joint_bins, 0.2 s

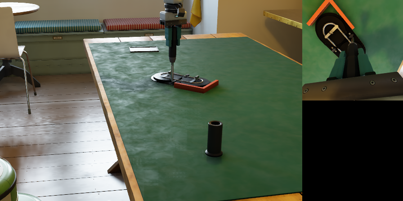R joints -69 75 115 114 115 74 22, 759 133 172, 0 -1 -100, -96 -28 0, 28. Torso joints 573. Base. Camera 331 -1610 578, 18 92 -34, 98 -19 0

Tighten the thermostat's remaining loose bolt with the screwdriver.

128 128 128 127 128 128 128 0 128 128 128 128
